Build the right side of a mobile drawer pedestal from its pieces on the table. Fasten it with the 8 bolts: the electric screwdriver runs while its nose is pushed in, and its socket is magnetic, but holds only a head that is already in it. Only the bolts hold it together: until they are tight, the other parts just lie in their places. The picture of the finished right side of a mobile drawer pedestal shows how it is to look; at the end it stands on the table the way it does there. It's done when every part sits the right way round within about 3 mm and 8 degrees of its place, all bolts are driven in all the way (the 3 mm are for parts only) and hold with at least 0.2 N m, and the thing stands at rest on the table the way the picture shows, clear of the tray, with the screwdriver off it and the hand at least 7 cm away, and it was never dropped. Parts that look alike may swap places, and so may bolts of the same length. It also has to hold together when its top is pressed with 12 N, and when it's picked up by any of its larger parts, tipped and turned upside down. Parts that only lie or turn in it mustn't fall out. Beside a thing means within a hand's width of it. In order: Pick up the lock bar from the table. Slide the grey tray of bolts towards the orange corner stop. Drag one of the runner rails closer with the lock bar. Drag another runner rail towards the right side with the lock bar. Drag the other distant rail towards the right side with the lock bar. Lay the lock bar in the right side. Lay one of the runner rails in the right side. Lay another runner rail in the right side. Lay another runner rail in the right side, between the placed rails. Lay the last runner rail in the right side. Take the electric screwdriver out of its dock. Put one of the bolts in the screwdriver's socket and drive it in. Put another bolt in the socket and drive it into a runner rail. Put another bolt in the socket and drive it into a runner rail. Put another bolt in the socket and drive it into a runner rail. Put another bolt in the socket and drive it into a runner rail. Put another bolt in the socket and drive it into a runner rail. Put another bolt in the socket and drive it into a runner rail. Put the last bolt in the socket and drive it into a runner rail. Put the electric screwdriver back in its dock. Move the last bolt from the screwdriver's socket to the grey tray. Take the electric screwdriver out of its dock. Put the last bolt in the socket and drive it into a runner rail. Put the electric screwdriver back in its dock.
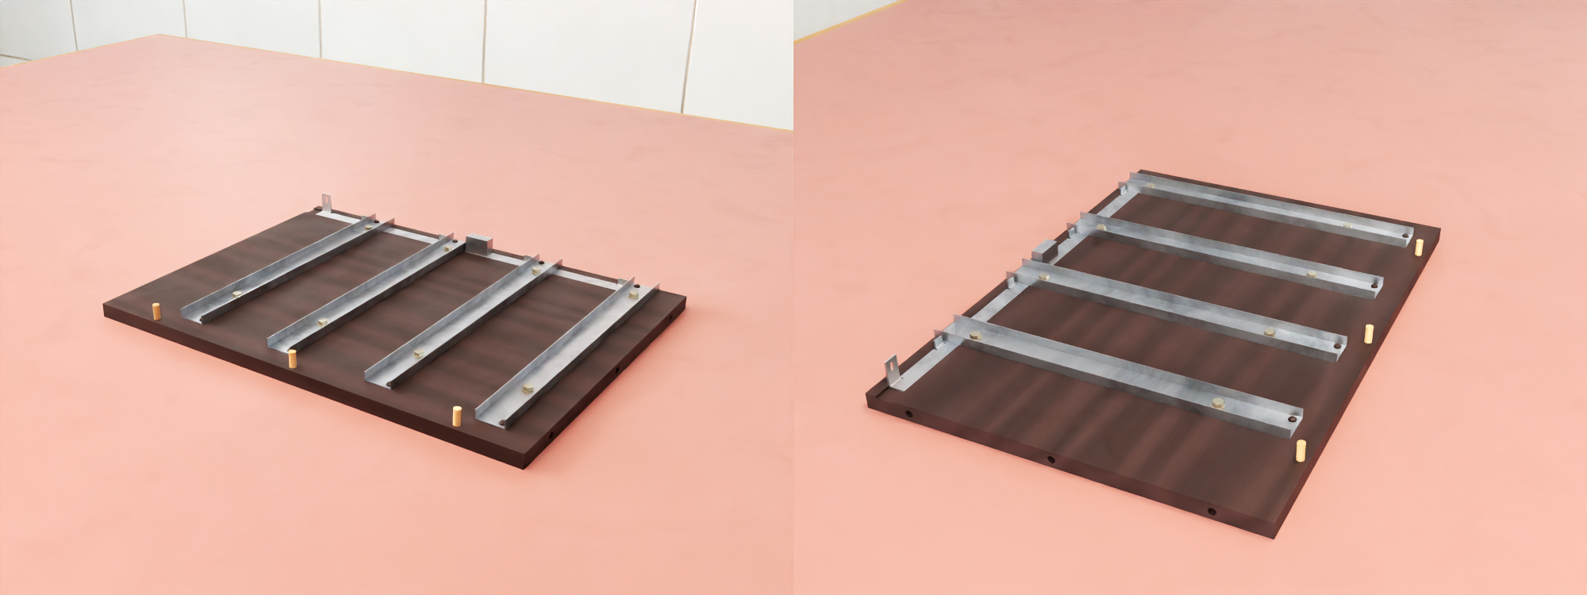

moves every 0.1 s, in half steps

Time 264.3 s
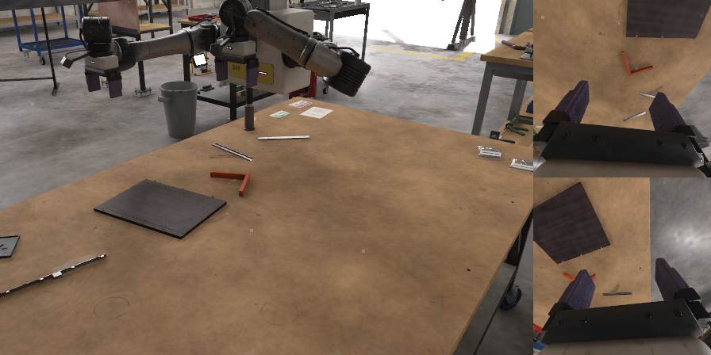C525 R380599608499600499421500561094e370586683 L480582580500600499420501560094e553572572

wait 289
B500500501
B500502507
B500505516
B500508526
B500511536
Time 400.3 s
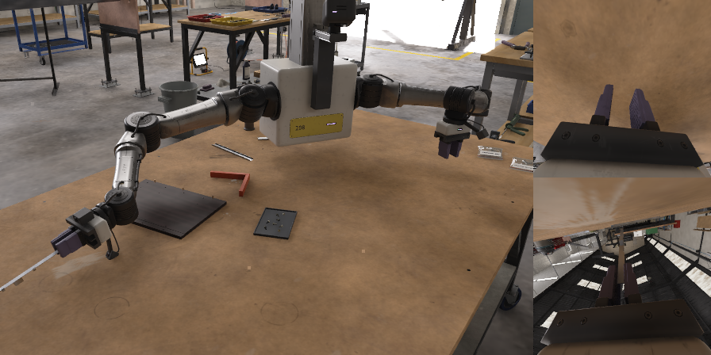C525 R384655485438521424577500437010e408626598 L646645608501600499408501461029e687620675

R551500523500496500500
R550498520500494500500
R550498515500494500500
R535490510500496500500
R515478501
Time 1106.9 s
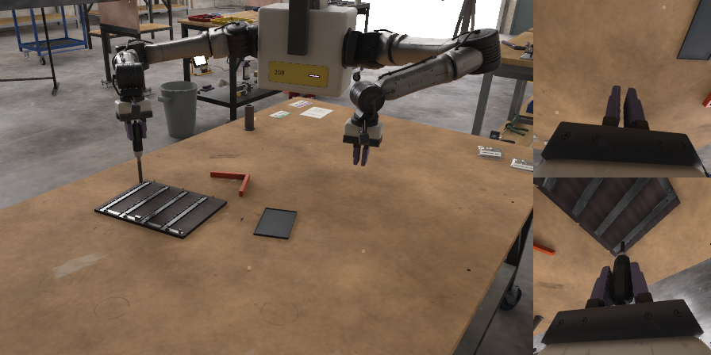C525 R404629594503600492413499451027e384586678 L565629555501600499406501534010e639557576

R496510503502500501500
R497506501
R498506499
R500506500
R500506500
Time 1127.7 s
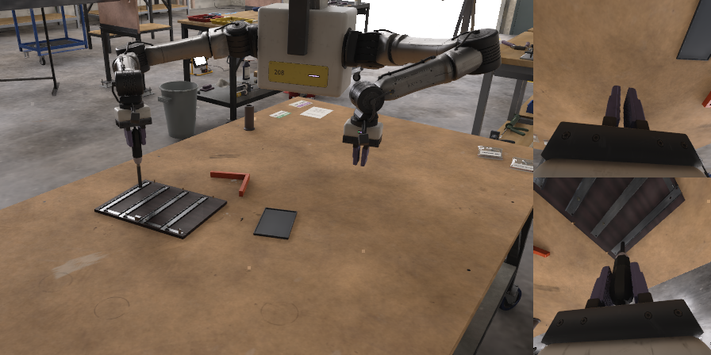C525 R403634594503600493413499451027e385588678 L565630554500600499406501534010e639557576

R500498500 L467514495
R499496502 L441524494503504499500
R498496504498500499500 L423530494504506497500
R494496508493500497500 L412534493504508497500
R489496517486500491500 L410536492503506499500e405510458
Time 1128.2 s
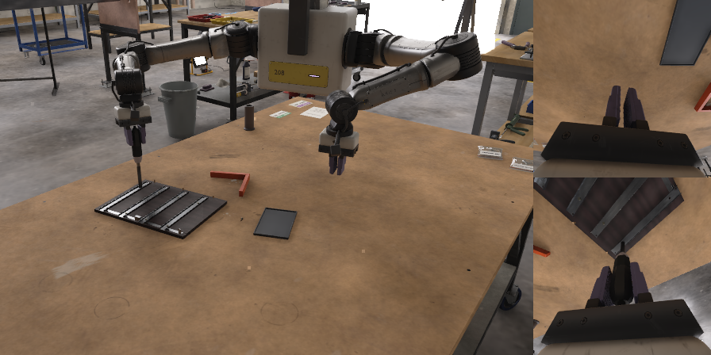C525 R403633595504599491413499451027e384587680 L550636553502600501408502539010e623559567

R482496527477500487500 L409536491504506500500
R480498532472500484500 L411532490503506499500
R478500536470500483500 L411530490503508499500
R478502536472500484500 L412530489503508499500
R478504536472500484500 L413532487503506499500e407524486
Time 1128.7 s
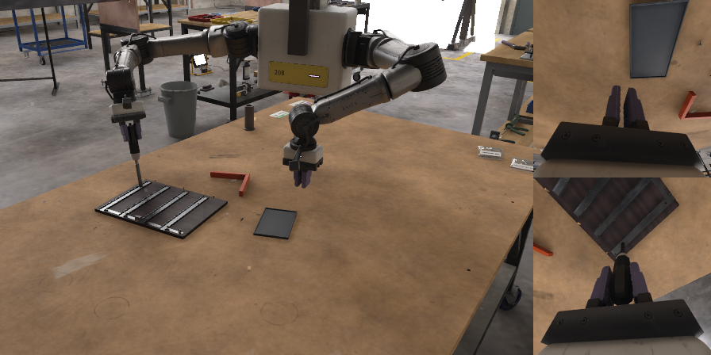C525 R398635604519592465413500451027e383584699 L524645550504600504410502545010e598564559

R479498534471502486500 L411532486503506499500
R481478531477502489500 L409534487503508499500
R486464524484500492500 L410538488505508498500
R493460514490500493500 L413536487504506497500
R499468506494500495500 L412534484503506499500
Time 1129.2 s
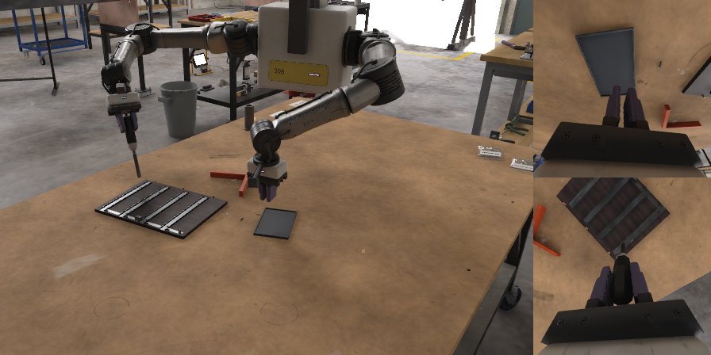C525 R395628610527583451413499451027e384576713 L501654547506599508413502550010e573574559

R499482502 L411534486503508499500e403538522
L414536490503508499500
R500498500 L424538492503506499500
L438538495
L464536496500502500500
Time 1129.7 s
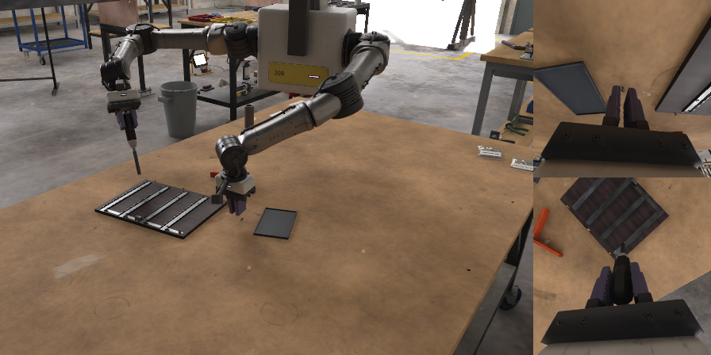C525 R394627610527582450413499451027e385577714 L483663545508599511416501554010e550586567

L490530497
L502518496
hold
hold
hold
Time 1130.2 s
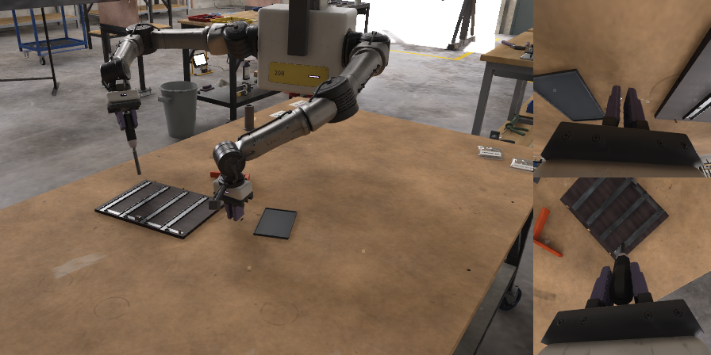C525 R394627610527582450413499451027e385577714 L481667544508599510416501555010e547589568

hold
hold
hold
hold
hold
hold
hold
L500500500
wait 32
L500502500495496502500
L502504501488492506500
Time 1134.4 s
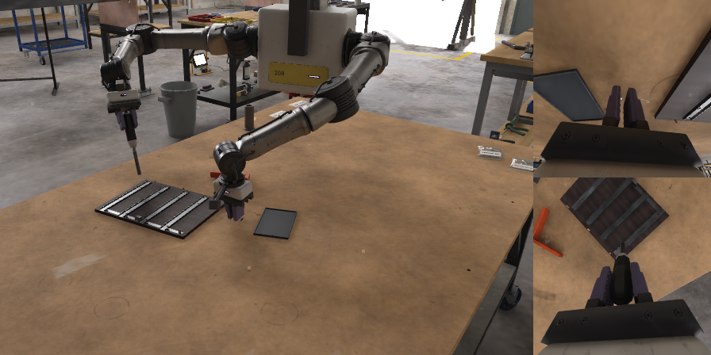C525 R395627610527582450413499451027e385577714 L481667544507599509416501554010e547589568

L504506502482486509500
L504508500479482512500e524476487
L504510502476478513500
L505508503476478513500
L505508504480482510500
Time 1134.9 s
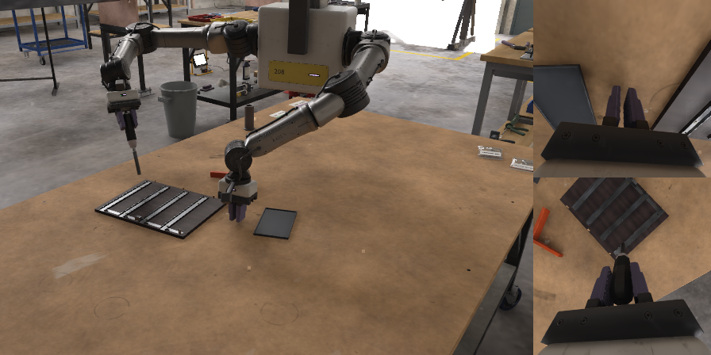C525 R394627610527582450413499451027e385576714 L482669545497599490408501539010e553583565

L505506503485488508500
L502508501491492505500
L500510500495496502500
L499512502
L501512503
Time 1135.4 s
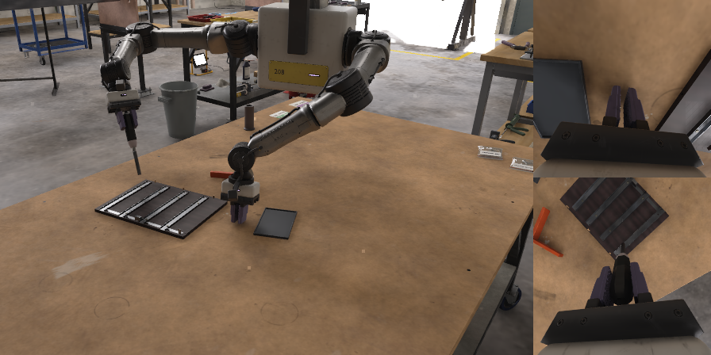C525 R395627610527582450413499451027e385576714 L483671546494598482406501533010e554583565

L502508501
hold
hold
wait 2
L500502500500500500490
hold
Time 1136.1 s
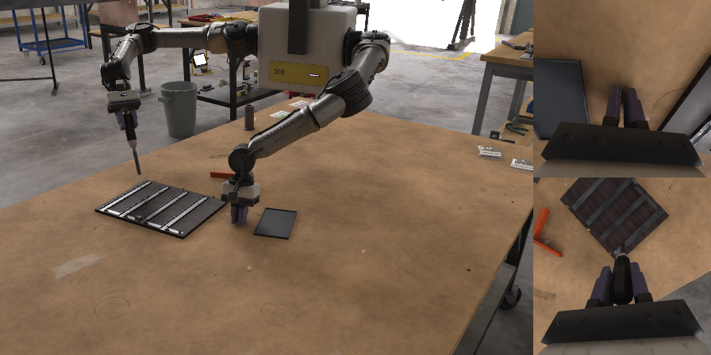C525 R395627610527582450413499451027e385576714 L483672546494598482406501533008e554584565

hold
hold
hold
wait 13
R503498499 L503498499
R514496494 L501484498
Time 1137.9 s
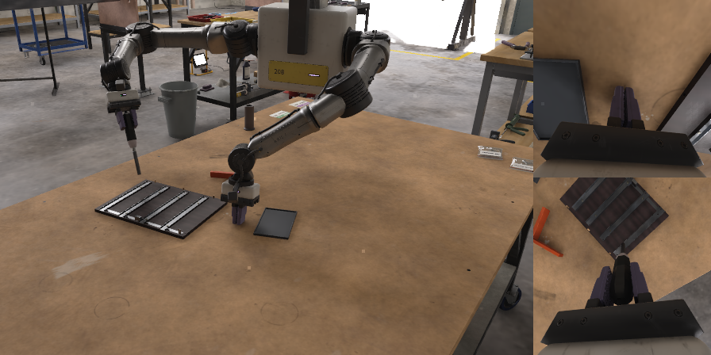C525 R395627610527582450413499451027e385576714 L483672546494598482406501533002e554584565

R531494486 L500468500502498501500
R557490474498500499500 L504458500508494502500e513472491
R577488464496500498500e494520466 L513456502517488502500
R592488458 L524464505530478501500
R595486455496500498500 L531472504540470504500
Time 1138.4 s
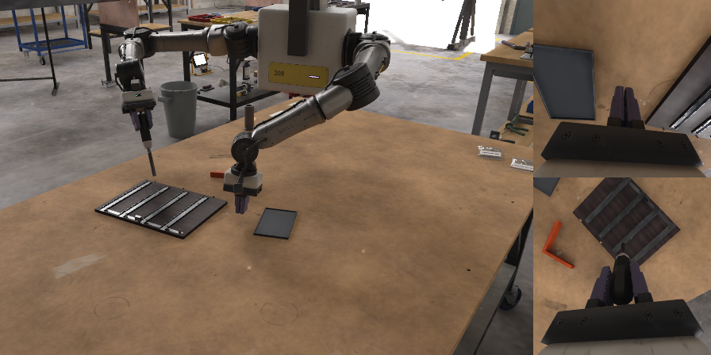C525 R410624603528581449413499451027e383580707 L486663547495600493403496524002e559578562

R597488456496498498500 L535484506551464505500
R595486459496498498500 L534488508557460505500
R593486458496500498500 L529492505562456505500
R592486456 L524492501562454505500
R592484458496500498500e510522416 L516494494560456505500
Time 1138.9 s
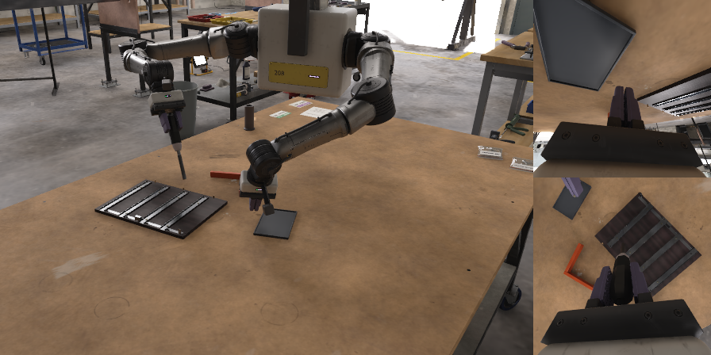C525 R435621592528580447413499451027e383588689 L494660548484591539402490483002e571589561

R593484458 L511496487557460505500
R595486459497500496500 L504500487548466506500
R596488458497500496500 L502500487540470504500
R596486458 L495488497528480502500
R596484458496498498500 L489474510517488502500e506494496
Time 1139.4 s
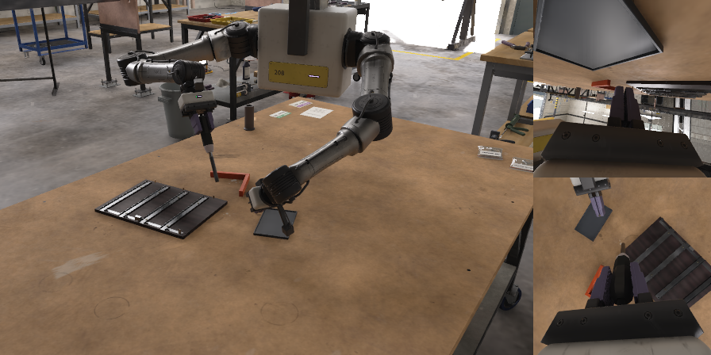C525 R459618581530578445413499451027e389594665 L496659546466568564412500453002e571599563

R593482458e543510403 L485468517506494501500
R585484461496500498500 L489472517
R565486471 L494482513
R542494482
R519496493
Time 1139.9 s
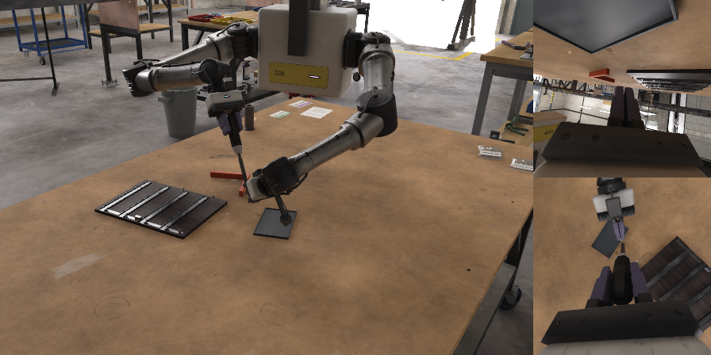C525 R479615573531577444413499451027e399597645 L494654550464566565413501451002e574596562

R505498498
hold
hold
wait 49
L496496503
L494494508
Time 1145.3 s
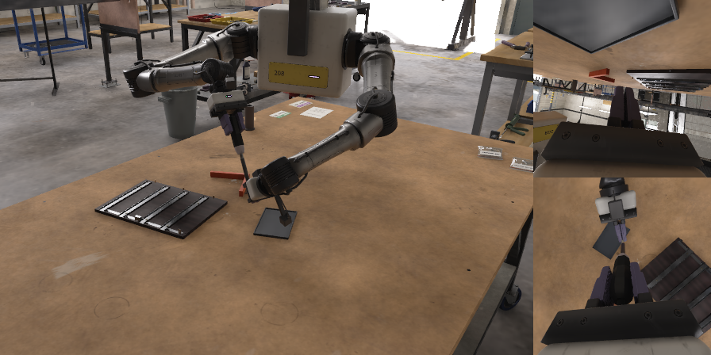C525 R479615572531577444413499451027e400597644 L493653550464566565413501451002e574596562

L493494510
L494494508
L495492506
L496492505
L496492503
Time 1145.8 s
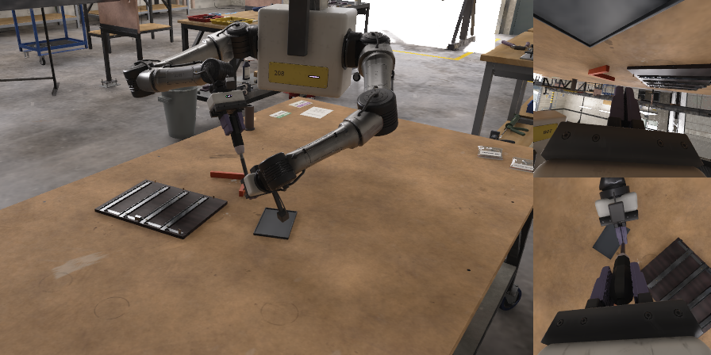C525 R479615572531577444413499451027e400597644 L492652552464566565413501451002e574595562

L499492502
L500494500495500497500
L500496500489500495500
L500496500486500491500
R501502498 L500496500488500492500
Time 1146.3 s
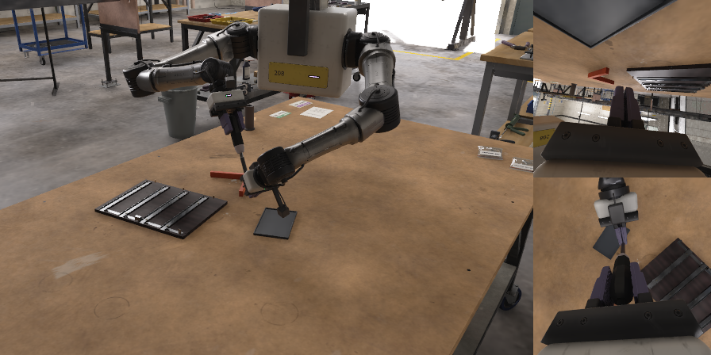C525 R479614573531576444413499451027e399597645 L492651552466571561413501451002e575592561

L501496498486500493500
L500496500486500493500
L500496500488500492500
L498496499488500492500
L498496499487500494500
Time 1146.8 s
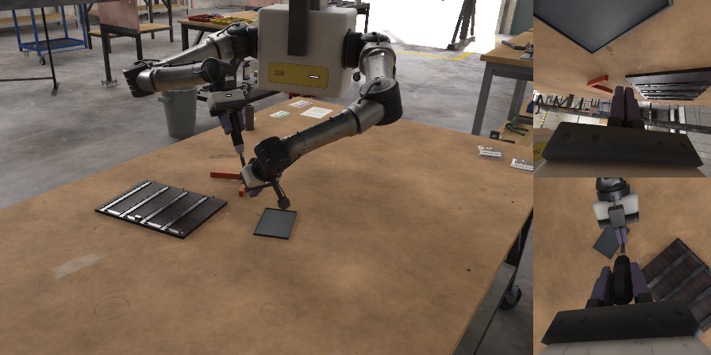C525 R479614573531577444413499451027e399596644 L492650552472581551413501450002e575587560

L500496500486500493500
L502496501486500493500
L500494500490500493500
hold
hold
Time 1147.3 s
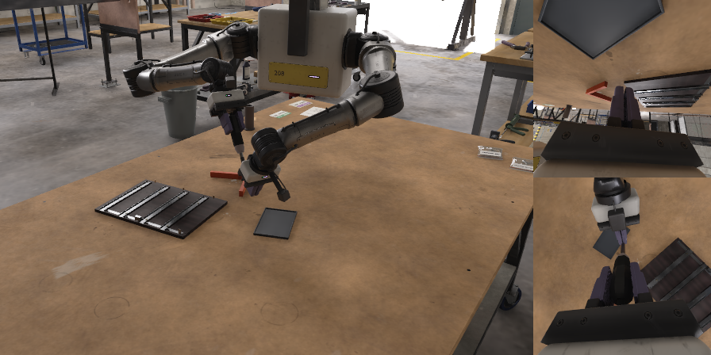C525 R479614573531577444413499451027e399596644 L493650551477588542413501450002e574582560

hold
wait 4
L499496502500502500500
L496492503
L496492505
L496492505
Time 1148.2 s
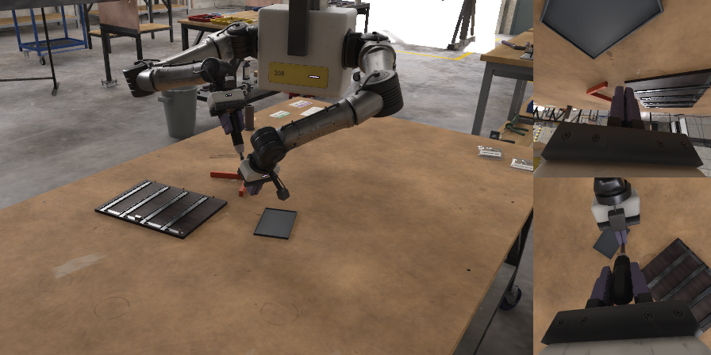C525 R479614573531577444413499451027e399596644 L492649551478588541413501451002e574582560

L496492503
L497494501
L498498499
L498502499
L501504498
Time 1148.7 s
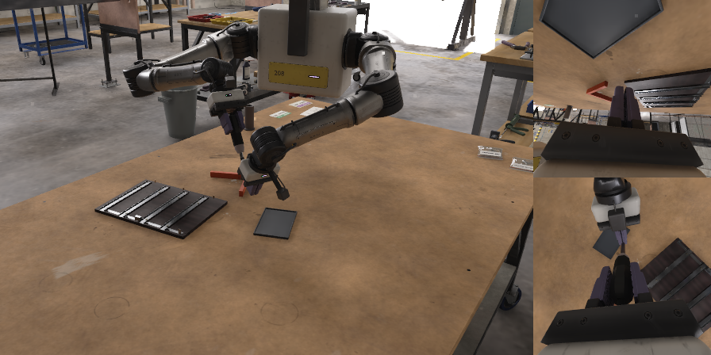C525 R479614573531577444413499451027e399596644 L492649551477588542413501451002e574582560

L501504498
hold
L501502498
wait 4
L500502500500498500514
L500502500500500500508
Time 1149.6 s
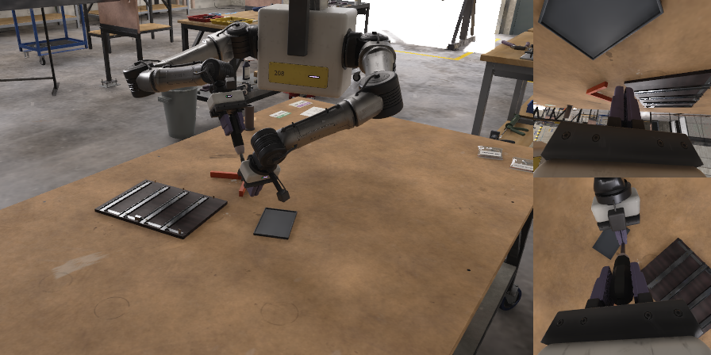C525 R479615572531577444413499451027e400597644 L493650551477588542413501451002e574583560

L500500500500500500500
hold
hold
hold
L501502498
L503508495
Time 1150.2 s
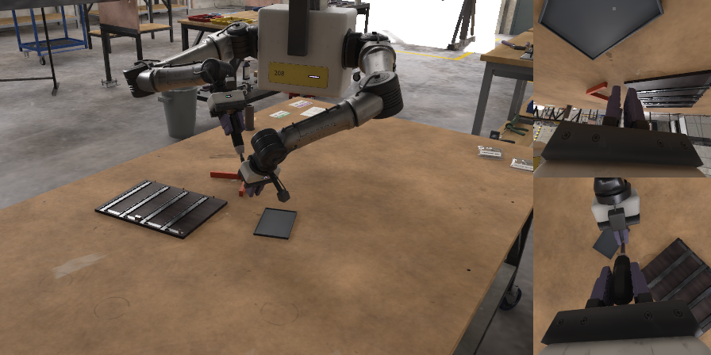C525 R479615572531577444413499451027e400597644 L493650551477588542413501450010e574583560

L502514492504500502500e496508503
L501514494510500507500
L502512496515500510500
L504512497523500513500
L503512499526500515500
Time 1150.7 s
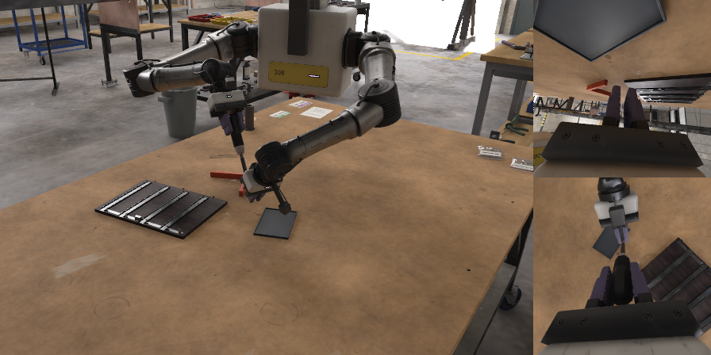C525 R479615572531577444413499451027e400596644 L493653550472581551413501451010e574589561

L501512498526500515500
L499510497524500514500
L501510498519500511500
L500508500513500506500
L500504500505500503500
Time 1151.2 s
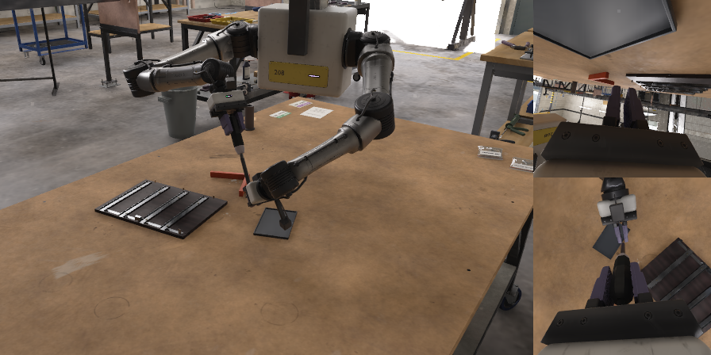C525 R479615572531577444413499451027e400596644 L493656550464567565413501451010e573598563

hold
hold
hold
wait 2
L500498500
hold
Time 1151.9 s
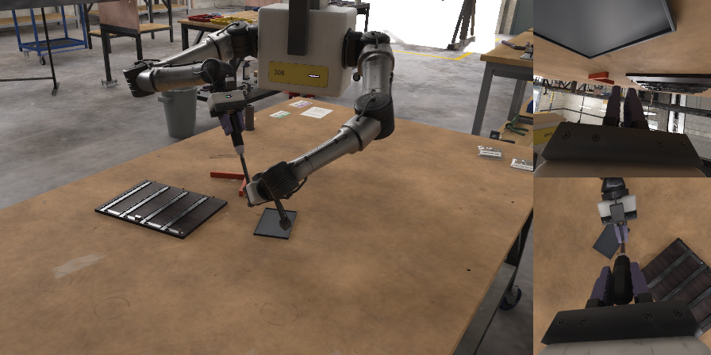C525 R479615572531577444413499451027e400596644 L493656550464566566413501451010e573598563

hold
hold
hold
hold
hold
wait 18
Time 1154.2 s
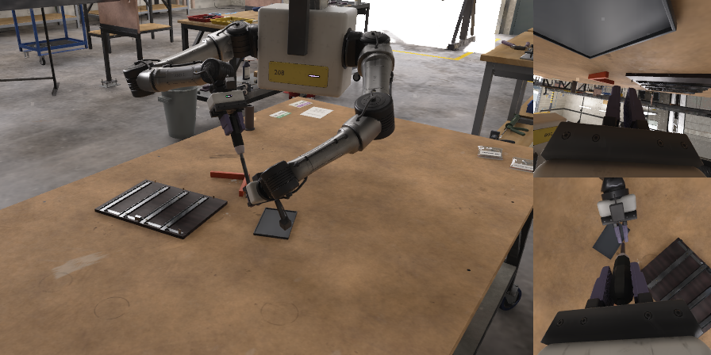C525 R479615572531577444413499451027e400596644 L493656550464566565413501451010e573598563

hold
hold
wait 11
R490500497502500501500 L510498503498502499500
R476504495504500502500 L524496505494508499500
R451508492507500503500 L548492510485514499500
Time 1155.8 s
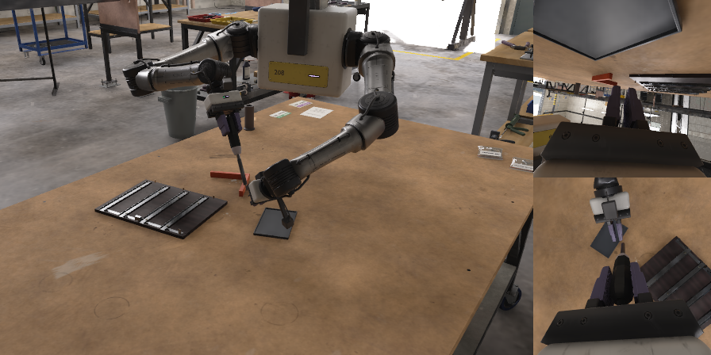C525 R476615572530578446413500451027e399596645 L497656550466568565411500454010e575597562

R427510489510500507500 L570486516479520499500e574458485
R409510485514500509500 L583482520474524499500
R400510481515502510500 L587480518472526498500
R398508482515502510500 L586478515472526498500
R401508485514500509500 L584478514472526498500
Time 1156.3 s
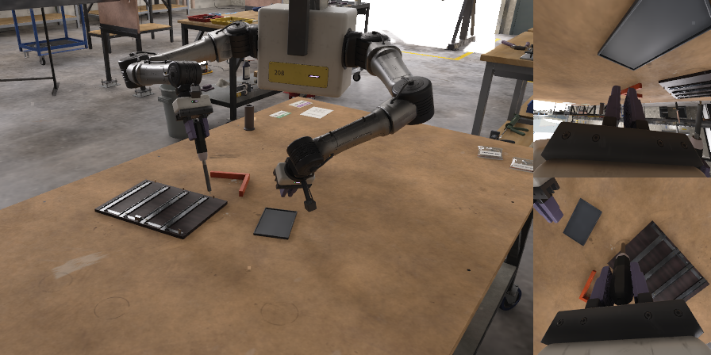C525 R452618568524587456413499451027e394592652 L518651555480583552404492475010e596586560

R400508487514500509500 L586476510472526498500e571450505
R401508490515500510500 L586476506473526496500
R401504488515500510500 L583472502473526496500
R400504487515500510500 L580472501472528498500
R397502488515502510500 L580468501470528497500
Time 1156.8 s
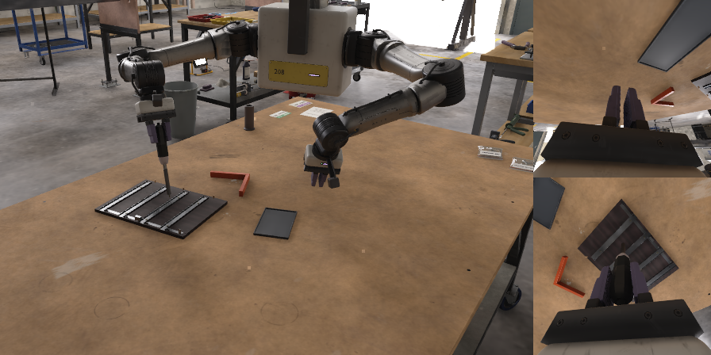C525 R426620565517594469413499451027e392588656 L539644556492594533400491501010e614575563

R397504488515502510500 L578466500470526497500
R397504488515500510500 L574464498472526498500e566462530
R399502489515500510500e504482482 L572464497473526496500
R399500489515500510500 L572460497473526496500
R400496487515500510500 L565456498475524497500
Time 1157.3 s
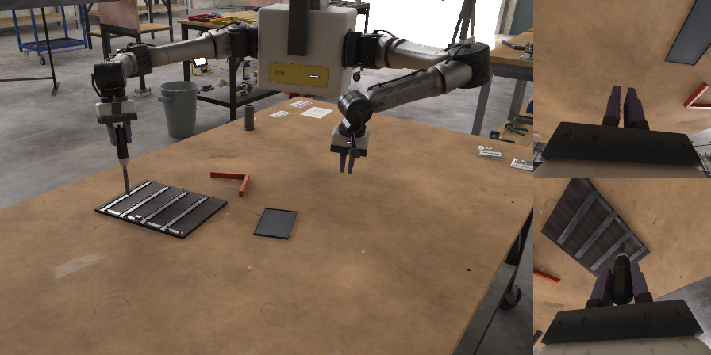C525 R399621562509598483413499451027e392584652 L558634555499600509403497525010e632565571

R410510490514500509500 L554466499479520499500
R430516493510500507500 L538474500483514498500
R455526496506502505500 L521486501492508498500
R481530498 L508494502498504499500
R496524498
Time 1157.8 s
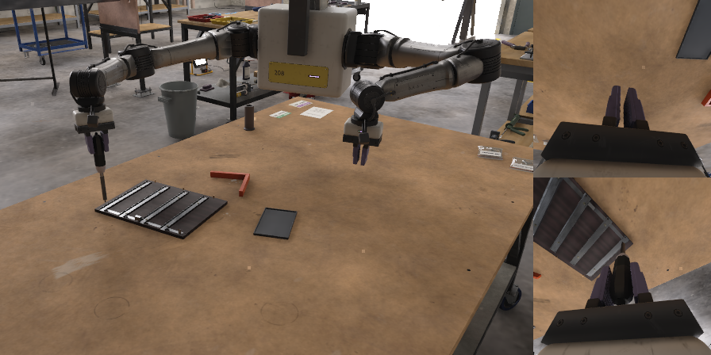C525 R386627561505599490413499451027e396584646 L565629555500600499406500535010e641563577

hold
R501502498
hold
hold
hold
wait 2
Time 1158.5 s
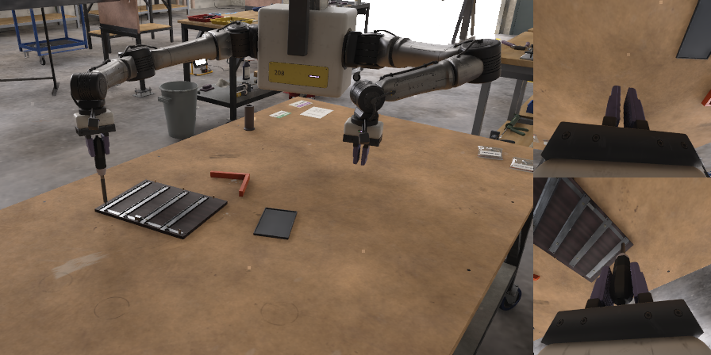C525 R386628561505599490413499451027e396585646 L565629555500600499406500534010e641563577

hold
hold
hold
R500502500
R501510503500498500500
R501514503
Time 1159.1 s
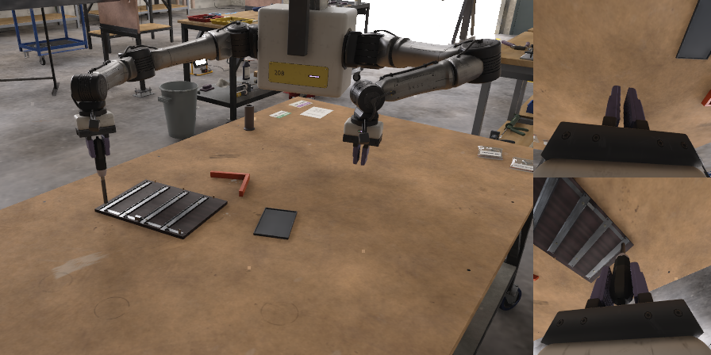C525 R387629561505599490413499451027e396585646 L565629555500600499406500534010e641563577

R502512501
R500506500
R500506500
R498506499
R500506500
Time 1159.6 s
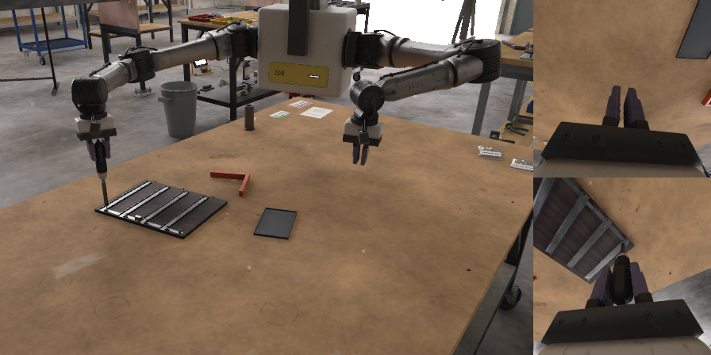C525 R387631561505599490413499451027e396586647 L565629555500600499406500534010e641563577

R500506500
hold
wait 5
R500502500
R502500501
R501500503
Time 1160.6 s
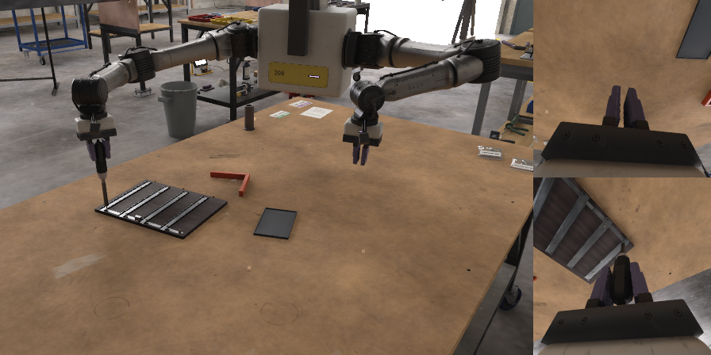C525 R387631561505599490413499451027e396586647 L565629555500600499406500534010e641563577

R501502503
R500502504
R501504503
R502506501
R501506498
